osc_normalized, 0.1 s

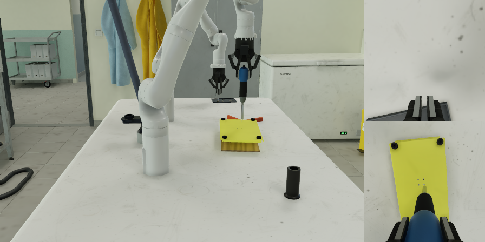R 409 -3 1057, 0 0 -100, 98 -18 0, 37. L 369 686 842, 0 -15 -99, -98 17 -3, 7. Camera 166 -1569 1303, -1 96 -28, 100 1 -1

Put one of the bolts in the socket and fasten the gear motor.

[0.000, 0.000, 0.000, 0.000, 0.000, 0.000, 1.00, -0.016, 0.129, -0.017, 0.051, -0.001, -0.012, 0.82]
